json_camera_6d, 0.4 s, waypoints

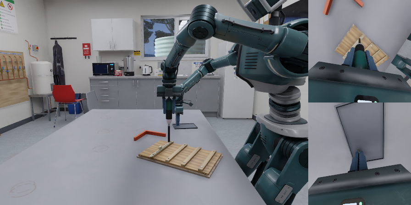R 154 139 1317, 0 98 19, 10 19 -98, 2. L 70 41 947, 1 98 20, 100 0 -8, 30. Base. Camera 404, -1 -98 -19
{"right": {"position": [0.154, 0.139, 1.317], "rotation": [0.995, -0.023, 0.093, 0.095, 0.188, -0.978], "gripper": 0.002}, "left": {"position": [0.070, 0.041, 0.947], "rotation": [0.074, -0.198, 0.977, 0.997, 0.001, -0.075], "gripper": 0.030}, "base": [0.000, 0.000, 0.000]}

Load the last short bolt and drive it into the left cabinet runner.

{"right": {"position": [0.154, 0.139, 1.317], "rotation": [0.995, -0.024, 0.093, 0.096, 0.188, -0.978], "gripper": 0.000}, "left": {"position": [0.073, 0.045, 0.948], "rotation": [0.074, -0.197, 0.978, 0.997, 0.006, -0.074], "gripper": 0.000}, "base": [0.000, 0.000, 0.000]}
